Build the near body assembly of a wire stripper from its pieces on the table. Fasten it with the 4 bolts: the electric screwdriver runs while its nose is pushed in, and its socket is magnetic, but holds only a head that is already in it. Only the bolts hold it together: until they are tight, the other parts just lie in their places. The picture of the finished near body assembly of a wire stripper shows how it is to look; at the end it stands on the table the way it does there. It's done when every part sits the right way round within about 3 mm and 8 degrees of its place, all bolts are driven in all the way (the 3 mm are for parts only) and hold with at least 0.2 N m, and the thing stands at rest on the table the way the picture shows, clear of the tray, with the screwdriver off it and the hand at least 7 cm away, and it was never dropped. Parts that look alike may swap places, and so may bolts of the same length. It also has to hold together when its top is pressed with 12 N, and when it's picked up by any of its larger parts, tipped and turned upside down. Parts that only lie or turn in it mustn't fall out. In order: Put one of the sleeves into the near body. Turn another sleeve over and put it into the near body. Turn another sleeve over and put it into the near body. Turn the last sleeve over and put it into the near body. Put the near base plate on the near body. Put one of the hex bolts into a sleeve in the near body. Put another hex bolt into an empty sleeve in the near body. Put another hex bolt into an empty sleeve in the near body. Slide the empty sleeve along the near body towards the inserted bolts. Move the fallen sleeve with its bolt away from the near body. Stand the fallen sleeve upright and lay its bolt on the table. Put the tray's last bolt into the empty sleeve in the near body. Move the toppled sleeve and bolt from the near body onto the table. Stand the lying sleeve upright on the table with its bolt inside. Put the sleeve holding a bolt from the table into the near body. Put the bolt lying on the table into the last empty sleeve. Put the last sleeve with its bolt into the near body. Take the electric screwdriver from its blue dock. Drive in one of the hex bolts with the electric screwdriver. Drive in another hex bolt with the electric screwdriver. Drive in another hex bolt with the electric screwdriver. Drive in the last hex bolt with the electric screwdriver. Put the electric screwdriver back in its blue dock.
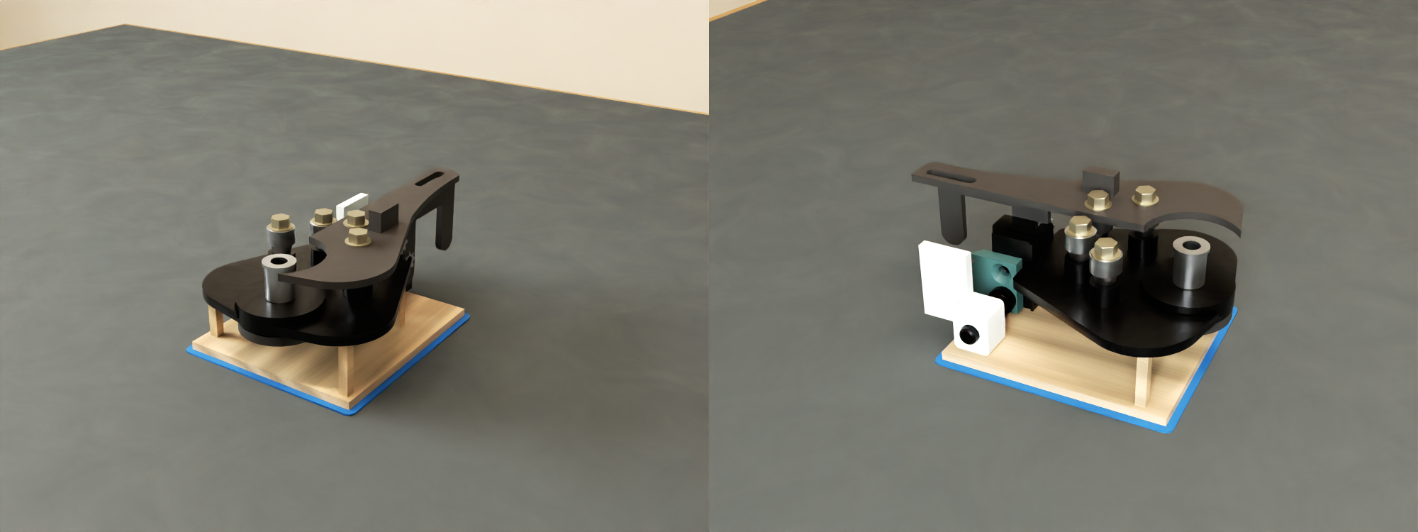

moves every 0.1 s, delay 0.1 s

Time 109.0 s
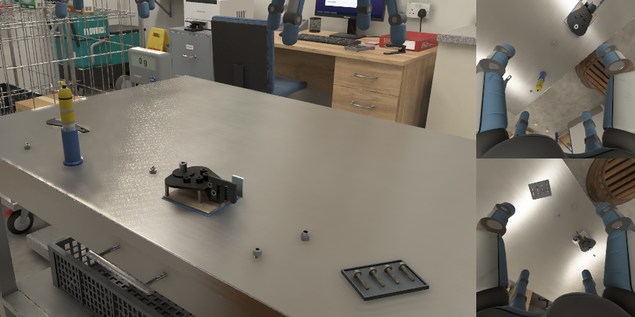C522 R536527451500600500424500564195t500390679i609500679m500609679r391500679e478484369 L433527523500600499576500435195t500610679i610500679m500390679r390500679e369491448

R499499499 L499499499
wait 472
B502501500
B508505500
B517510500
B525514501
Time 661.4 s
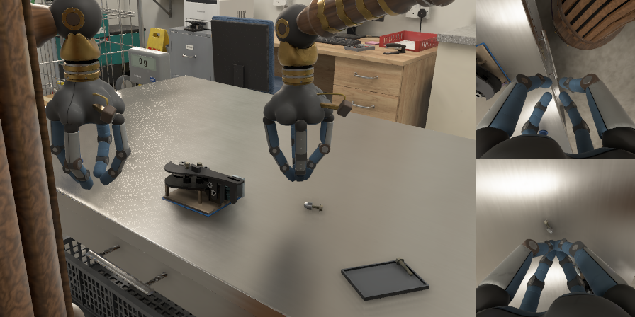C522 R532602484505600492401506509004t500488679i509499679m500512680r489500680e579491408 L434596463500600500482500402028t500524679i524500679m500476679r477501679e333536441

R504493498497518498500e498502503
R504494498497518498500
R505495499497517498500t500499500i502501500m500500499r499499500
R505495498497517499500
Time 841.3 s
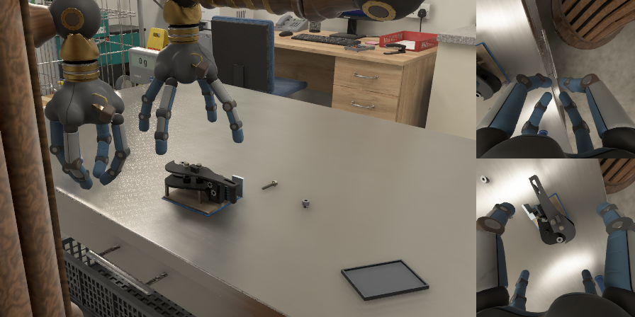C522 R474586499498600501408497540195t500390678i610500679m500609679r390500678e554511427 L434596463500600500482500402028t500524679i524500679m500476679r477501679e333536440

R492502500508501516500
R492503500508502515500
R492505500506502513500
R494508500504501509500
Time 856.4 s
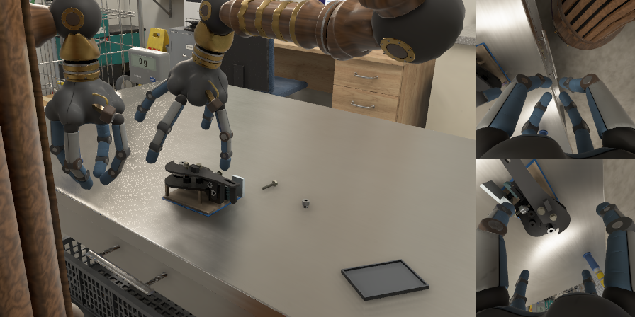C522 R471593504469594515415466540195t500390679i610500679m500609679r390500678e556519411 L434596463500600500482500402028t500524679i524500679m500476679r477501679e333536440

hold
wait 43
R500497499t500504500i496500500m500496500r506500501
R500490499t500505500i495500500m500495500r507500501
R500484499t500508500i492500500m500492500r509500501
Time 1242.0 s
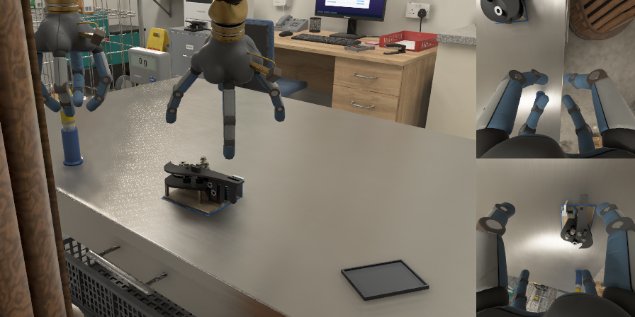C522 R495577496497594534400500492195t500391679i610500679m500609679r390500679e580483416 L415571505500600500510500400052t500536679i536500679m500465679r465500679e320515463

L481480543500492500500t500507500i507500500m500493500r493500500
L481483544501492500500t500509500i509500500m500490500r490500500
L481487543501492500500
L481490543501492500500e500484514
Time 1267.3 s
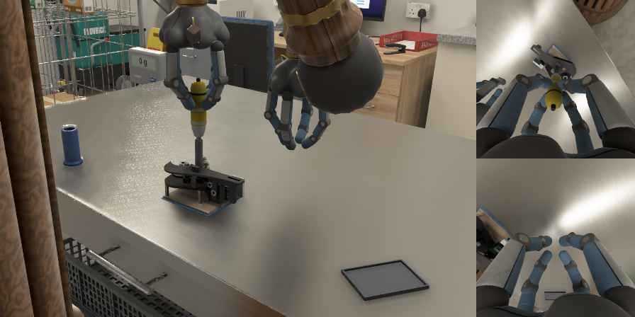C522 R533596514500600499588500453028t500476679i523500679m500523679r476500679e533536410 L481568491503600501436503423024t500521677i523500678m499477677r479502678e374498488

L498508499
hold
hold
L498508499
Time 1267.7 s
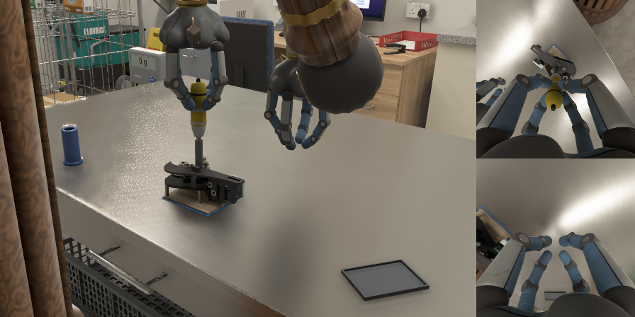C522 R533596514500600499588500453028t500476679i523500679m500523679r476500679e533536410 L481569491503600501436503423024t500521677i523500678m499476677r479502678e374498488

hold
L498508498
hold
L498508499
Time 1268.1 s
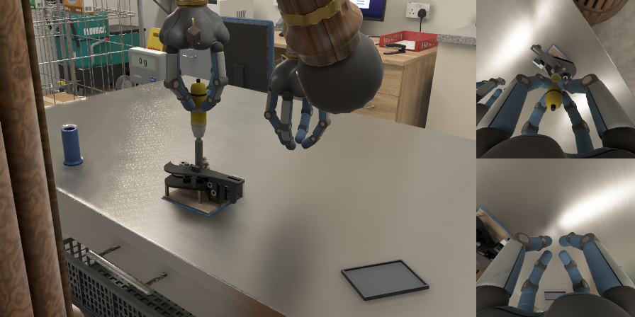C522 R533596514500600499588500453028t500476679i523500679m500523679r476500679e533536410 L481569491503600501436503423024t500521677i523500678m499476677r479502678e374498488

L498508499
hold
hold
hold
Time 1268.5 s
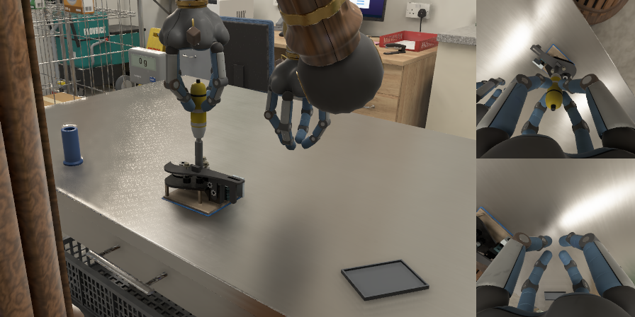C522 R533596514500600499588500453028t500476679i523500679m500523679r476500679e533536410 L481569491503600501436503423024t500521677i523499677m498477677r479503678e374498488

hold
L498507499i471513481m513529482r529487481
L499505499i475526484m524523487r520477487
L499505499t499480488i478533485m528520489r519475488
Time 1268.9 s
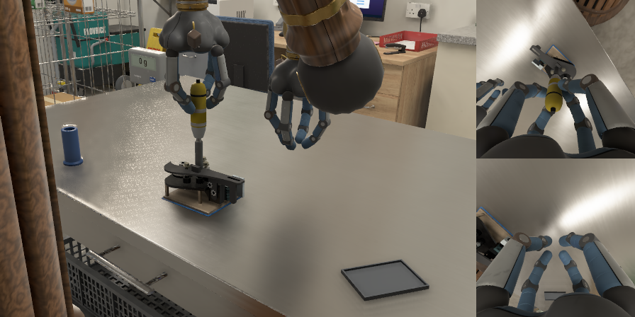C522 R533596514500600499588500453028t500476679i523500679m500523679r476500679e533536410 L481570491503600501436502423016t500520677i518483674m485484673r487515673e374498488

L499507499t499480487i475532482m527521487r520473487
L498509498t499479487i471531481m525522486r520473487
Lt500480488i468511481m508525484r523488484
hold
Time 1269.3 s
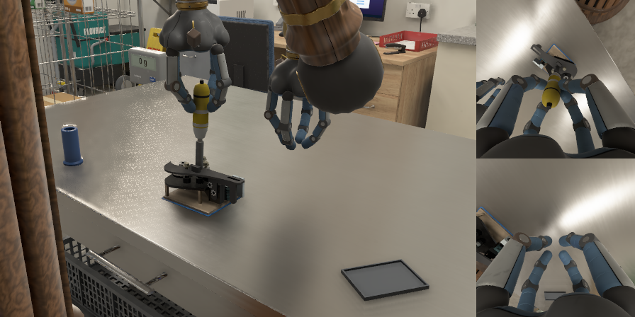C522 R533596514500600499588500453028t500476679i523500679m500523679r476500679e533536410 L481570492504600501436504423020t500520677i530493678m499481676r489509674e374499488

Li463507480
hold
hold
Le504528481
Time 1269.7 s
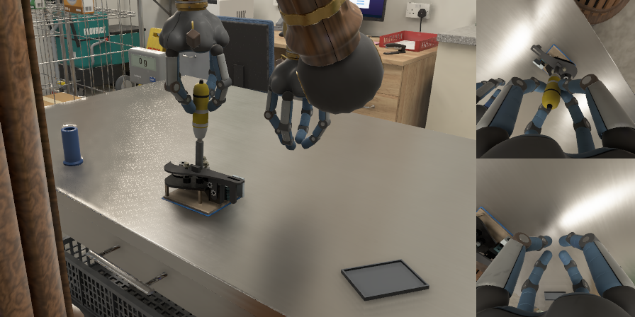C522 R533596514500600499588500453028t500476679i523500679m500523679r476500679e533536410 L481570491504600501436503424018t500520677i525487676m491482674r488512673e374499488

Lr522488485
hold
hold
hold
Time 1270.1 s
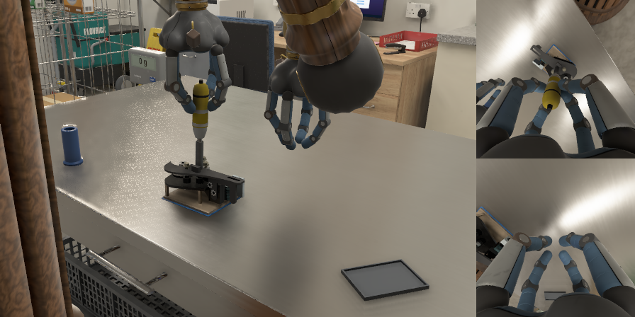C522 R533596514500600499588500453028t500476679i523500679m500523679r476500679e533536410 L481570491504600501436503424018t500520677i524486676m490482674r488512673e375505483

hold
hold
hold
hold
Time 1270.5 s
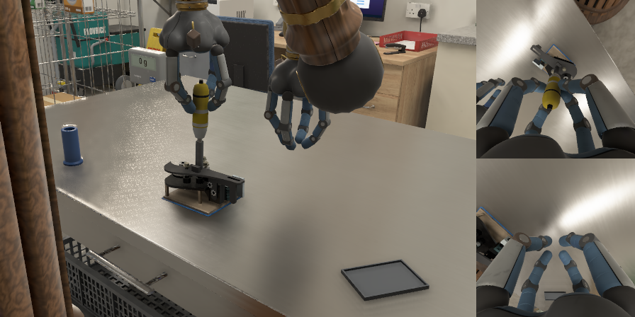C522 R533596514500600499588500453028t500476679i523500679m500523679r476500679e533536410 L481570491503600501436503424018t500520677i524486676m490482674r488512673e375505483

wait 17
L498508498
L498503498
L498497498
L499491499
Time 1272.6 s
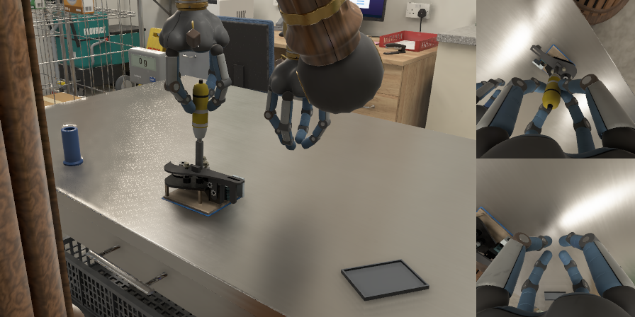C522 R533596514500600499588500453028t500476679i523500679m500523679r476500679e533536410 L481569491503600501436503424018t500520677i524486676m490482674r488512673e375505483

L498487499
L493480500
L488477500
L485483501e490493505
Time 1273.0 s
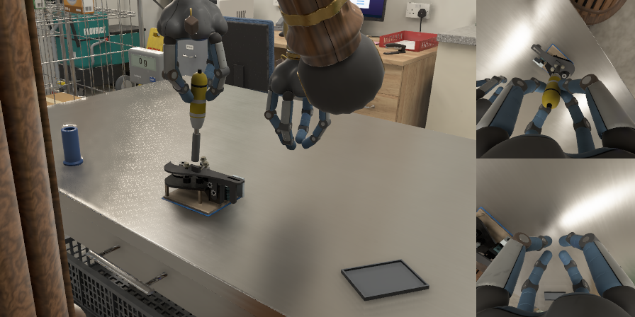C522 R533596514500600499588500453028t500476679i523500679m500523679r476500679e533536410 L479562492503600501436503424018t500520677i524486677m490482674r488512673e373503485

L484491502
L489496501
hold
hold
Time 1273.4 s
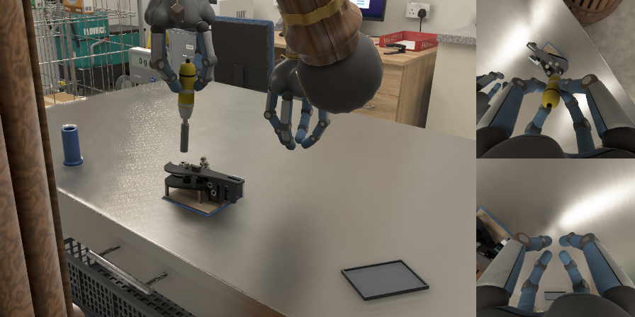C522 R533596514500600499588500453028t500476679i523500679m500523679r476500679e533536410 L474560492503600501436503424018t500520677i524486677m490483674r488512673e369502485

L499499499
hold
hold
hold
Li468513480
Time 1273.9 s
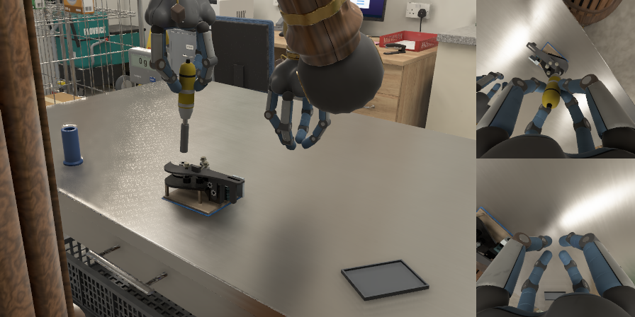C522 R533596514500600499588500453028t500476679i523500679m500523679r476500679e533536410 L474560492503600501436502424018t500520677i524486677m490483674r488512673e369502485

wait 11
Li467513480
hold
hold
hold
hold
hold
hold
hold
Lr522489484
hold
Lr522489485
hold
hold
hold
hold
hold
hold
hold
hold
hold
Lt500481489
hold
hold
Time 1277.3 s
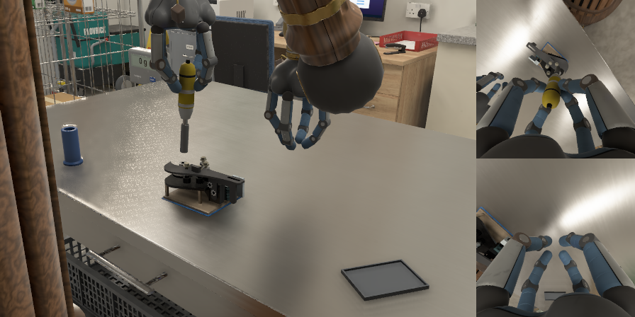C522 R533596514500600499588500453028t500476679i523500679m500523679r476500679e533536410 L474560492503600501436502424018t500520677i524486676m490483674r488512673e369502485

hold
hold
hold
hold
hold
hold
hold
Li467514479
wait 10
L498501499500500499500
L495506498498500495500
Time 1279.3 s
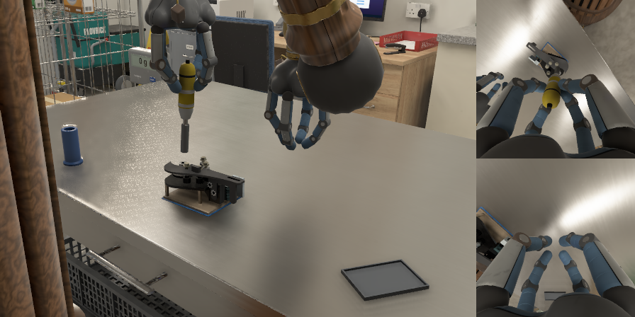C522 R533596514500600499588500453028t500476679i523500679m500523679r476500679e533536410 L474561492503600501436503424018t500520677i524486676m490483674r488512673e369503485

L493510498498500494500
L494510500499500496500
L497507500499500498500
L499503499
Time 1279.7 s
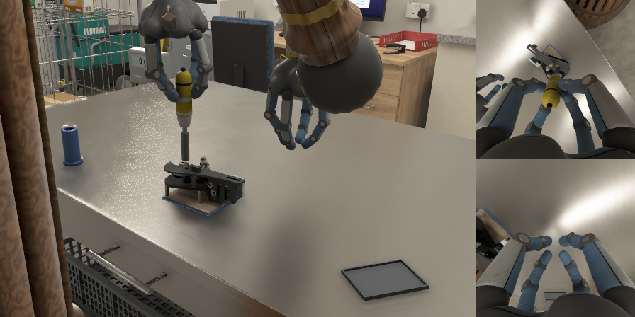C522 R533596514500600499588500453028t500476679i523500679m500523679r476500679e533536410 L473565492509600498436505423018t500520677i524486676m490483674r488512673e363507482

hold
hold
hold
hold
hold
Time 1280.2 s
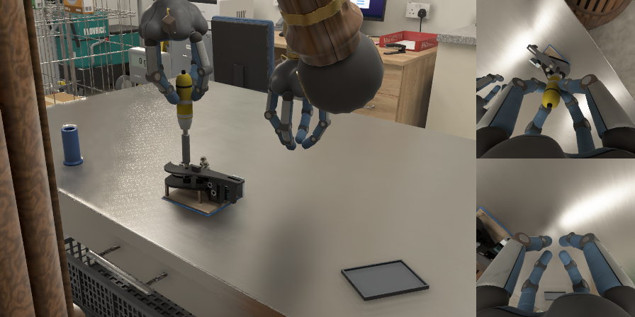C522 R533596514500600499588500453028t500476679i523500679m500523679r476500679e533536410 L473565492509600498436505423018t500520677i524486676m490483674r488512673e363507482

hold
hold
Lm511524485
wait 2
L499499499i466514479
hold
L500499500
L500500500
L499500500
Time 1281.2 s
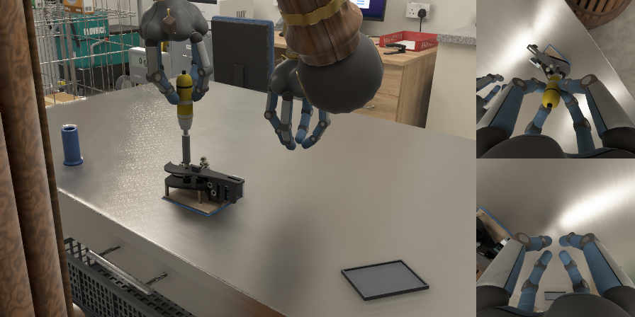C522 R533596514500600499588500453028t500476679i523500679m500523679r476500679e533536410 L473566492509600498436505423018t500520677i524486676m490483674r488512673e364507482

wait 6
Li466514478
hold
hold
hold
L498498499
L498496499
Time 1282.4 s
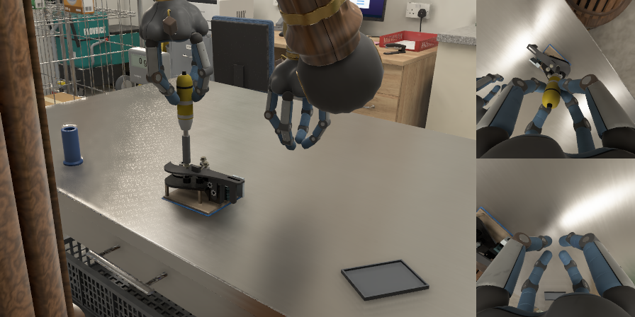C522 R533596514500600499588500453028t500476679i523500679m500523679r476500679e533536410 L473566492509600498436505423018t500520677i524486676m490483674r488512673e363508482

L499496498
hold
L499499498
L498501498
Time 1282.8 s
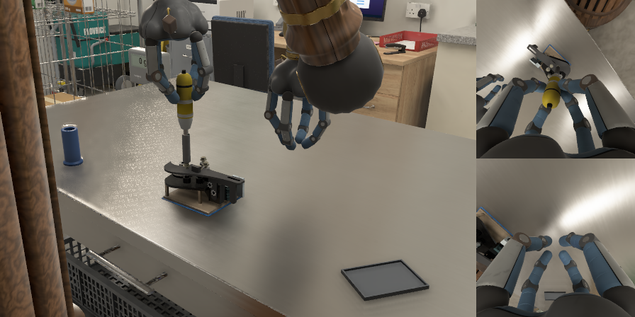C522 R533596514500600499588500453028t500476679i523500679m500523679r476500679e533536410 L473565492509600498436505423018t500520677i524486676m490483674r488512673e363507482

hold
L499500499
L499500499
hold
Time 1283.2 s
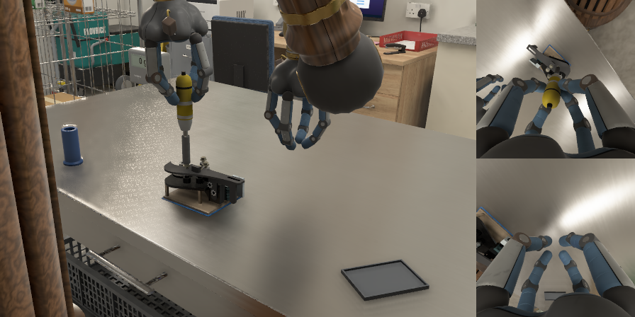C522 R533596514500600499588500453028t500476679i523500679m500523679r476500679e533536410 L473566492509600498436505423018t500520677i524486676m490483674r488512673e363508481

hold
hold
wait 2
Lr521489486
hold
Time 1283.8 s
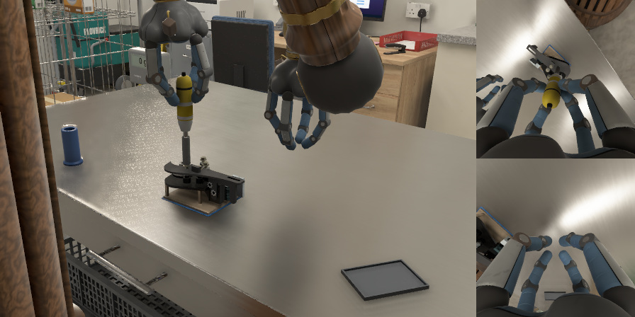C522 R533596514500600499588500453028t500476679i523500679m500523679r476500679e533536410 L473566492509600498436505423018t500520677i524486676m490483674r488512673e363508481

hold
hold
hold
L499499499
L499501499
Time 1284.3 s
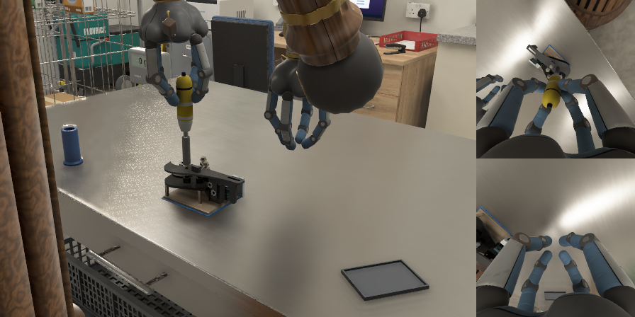C522 R533596514500600499588500453028t500476679i523500679m500523679r476500679e533536410 L473567492509600498436505423018t500520677i524486676m490483674r488512673e363508481

L498502499m511523486
L498502499
L498502499
L499503499r521490486e500498502
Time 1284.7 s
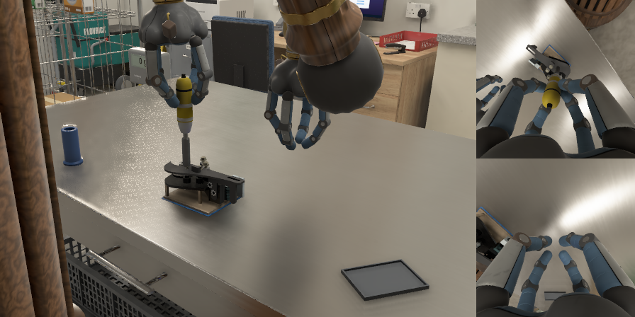C522 R533596514500600499588500453028t500476679i523500679m500523679r476500679e533536410 L473567492510600498436505423018t500520677i524486676m490483674r488512673e363508481

hold
hold
hold
hold
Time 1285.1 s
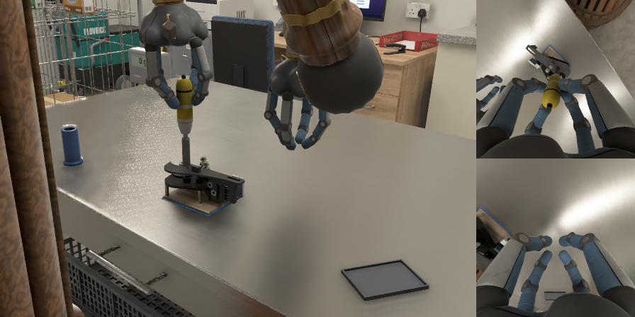C522 R533596514500600499588500453028t500476679i523500679m500523679r476500679e533536410 L473568492510600498436505423018t500520677i524486676m490483674r488512673e363508482

hold
hold
hold
L499503498
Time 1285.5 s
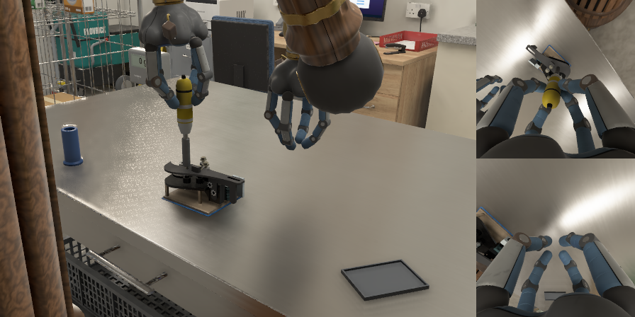C522 R533596514500600499588500453028t500476679i523500679m500523679r476500679e533536410 L473568492510600498436505423018t500520677i524486676m490483674r488512673e363508482

L499506497
L499507497
L499506498
L499507499i466515478
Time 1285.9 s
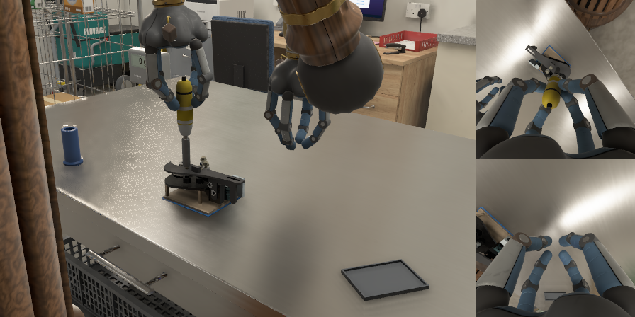C522 R533596514500600499588500453028t500476679i523500679m500523679r476500679e533536410 L473569491510600498436505423017t500520677i524486676m489483674r488512673e363508481

Lr521489486
Lt500480488i469514482m511524485r522488485
L499507498
hold
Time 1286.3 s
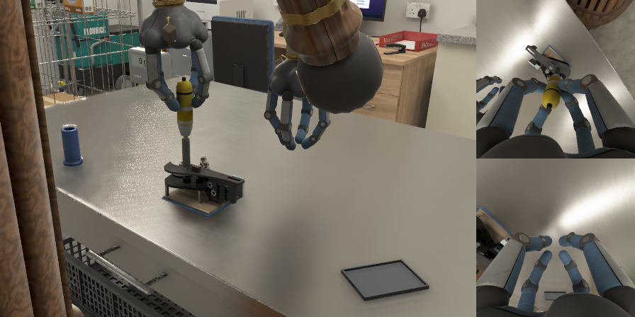C522 R533596514500600499588500453028t500476679i523500679m500523679r476500679e533536410 L473569491510600498436505423017t500520677i524486676m489483674r488512673e363509481

L499507498
hold
hold
L499507498
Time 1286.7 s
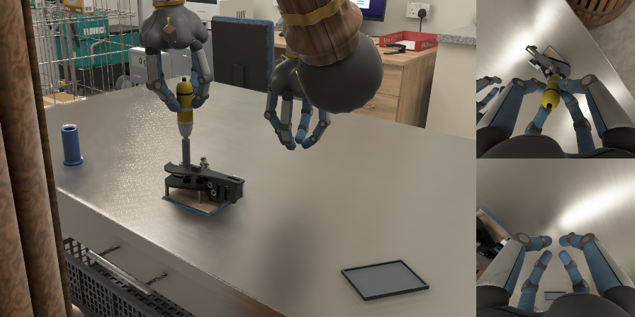C522 R533596514500600499588500453028t500476679i523500679m500523679r476500679e533536410 L473569491510600498436505423017t500520677i524486676m489483674r488512673e363509481

hold
L499507498
hold
L499507498
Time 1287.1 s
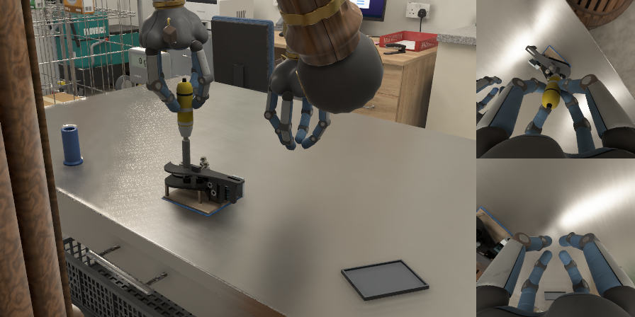C522 R533596514500600499588500453028t500476679i523500679m500523679r476500679e533536410 L473569491510600498436505423017t500520677i524486676m489483674r488512673e363509481

hold
L499507498
L499508498
hold
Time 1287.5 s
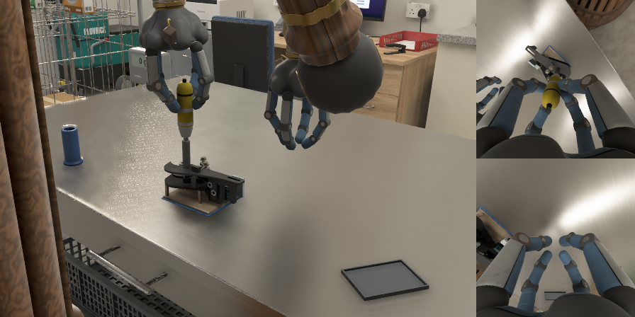C522 R533596514500600499588500453028t500476679i523500679m500523679r476500679e533536410 L473570491510600498436505423017t500520677i524486676m489483674r488512673e363509481

hold
hold
hold
L499507498
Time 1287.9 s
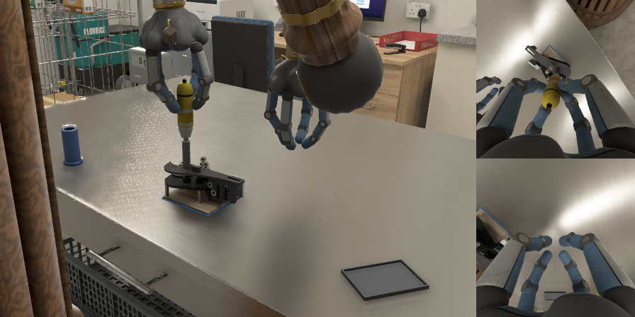C522 R533596514500600499588500453028t500476679i523500679m500523679r476500679e533536410 L473570491510600498436505423017t500520677i524486676m489483674r488512673e363509481

hold
L499507498
hold
Lm511524485
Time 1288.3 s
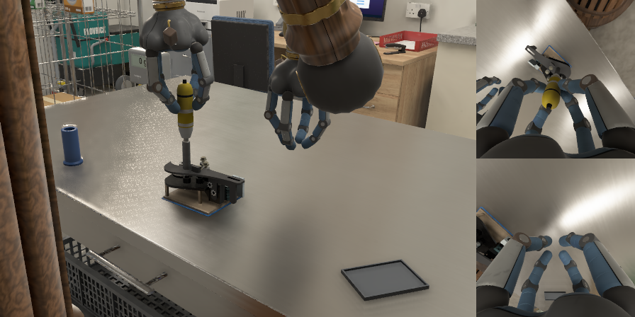C522 R533596514500600499588500453028t500476679i523500679m500523679r476500679e533536410 L473570491510600498436505423016t500520677i521483675m486485673r489513673e363509481

Li473518485m515522487r521486486
Lt500480488i481528490m514506498r521489486e529578423
L500501498i489529497m511508496
L496502496t500479487i487530494
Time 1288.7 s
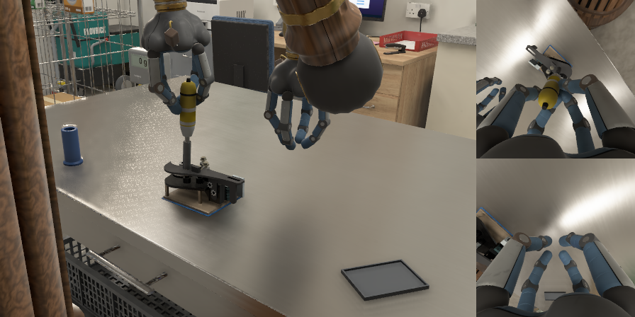C522 R533596514500600499588500453028t500476679i523500679m500523679r476500679e533536410 L474570492510599498435505424003t500520677i511478670m490497666r490511673e368521470

L494500495t500479487i482522489r521489485
L498498496
L500497498t500478487i482521489m510509494r522489485
hold
